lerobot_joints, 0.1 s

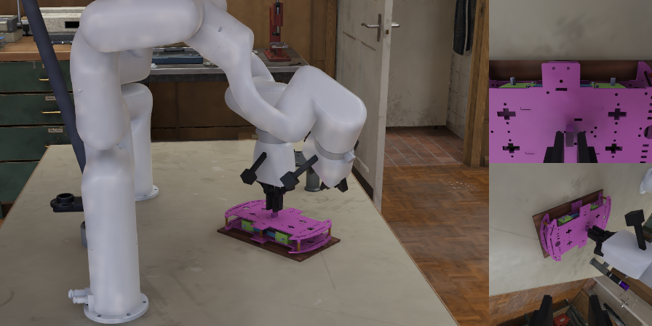R joints 2 -3 -11 128 50 73 117, 481 -234 235, 1 75 -66, -50 58 64, 34. L joints 48 13 -5 125 2 42 -95, 412 1 92, 0 0 -100, -68 73 0, 12. Camera 208 -1636 709, 8 95 -30, 100 -8 0
{"right_j1.pos": 2.1, "right_j2.pos": -3.3, "right_j3.pos": -11.3, "right_j4.pos": 128.5, "right_j5.pos": 49.7, "right_j6.pos": 73.0, "right_j7.pos": 117.2, "right_grip.pos": 38, "left_j1.pos": 47.9, "left_j2.pos": 13.3, "left_j3.pos": -5.0, "left_j4.pos": 124.7, "left_j5.pos": 1.7, "left_j6.pos": 41.9, "left_j7.pos": -95.4, "left_grip.pos": 14}

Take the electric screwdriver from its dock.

{"right_j1.pos": 2.1, "right_j2.pos": -3.3, "right_j3.pos": -11.3, "right_j4.pos": 128.5, "right_j5.pos": 49.6, "right_j6.pos": 73.0, "right_j7.pos": 117.3, "right_grip.pos": 38, "left_j1.pos": 48.2, "left_j2.pos": 10.9, "left_j3.pos": -5.9, "left_j4.pos": 121.1, "left_j5.pos": -1.4, "left_j6.pos": 49.9, "left_j7.pos": -91.4, "left_grip.pos": 59}
